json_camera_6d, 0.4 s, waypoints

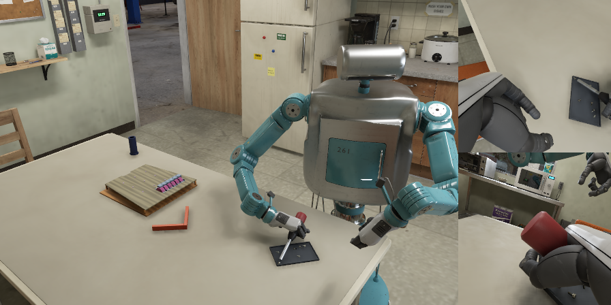R 266 305 1405, 57 70 44, 62 -2 -78, 0, tips 35 65 102, 20 39 66, 5 39 65. L 379 242 1149, -8 30 95, 64 -71 28, 14, tips 15 -26 124, 15 -68 125, 7 -44 74. Base. Camera 899, -3 -90 -43
{"right": {"position": [0.266, 0.305, 1.405], "rotation": [0.538, -0.718, 0.442, 0.622, -0.016, -0.783], "gripper": 0.000, "thumb": [0.035, 0.065, 0.102], "index": [0.020, 0.039, 0.066], "middle": [0.005, 0.039, 0.065]}, "left": {"position": [0.379, 0.242, 1.149], "rotation": [-0.760, -0.636, 0.133, 0.644, -0.711, 0.282], "gripper": 0.014, "thumb": [0.015, -0.026, 0.124], "index": [0.015, -0.068, 0.125], "middle": [0.007, -0.044, 0.074]}, "base": [0.000, 0.000, 0.000]}

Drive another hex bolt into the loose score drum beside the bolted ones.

{"right": {"position": [0.267, 0.306, 1.404], "rotation": [0.544, -0.716, 0.437, 0.616, -0.013, -0.788], "gripper": 0.000, "thumb": [0.034, 0.065, 0.102], "index": [0.021, 0.048, 0.057], "middle": [0.006, 0.047, 0.057]}, "left": {"position": [0.379, 0.242, 1.150], "rotation": [-0.760, -0.636, 0.133, 0.644, -0.711, 0.282], "gripper": 0.014, "thumb": [0.015, -0.027, 0.124], "index": [0.015, -0.068, 0.125], "middle": [0.006, -0.044, 0.074]}, "base": [0.000, 0.000, 0.000]}
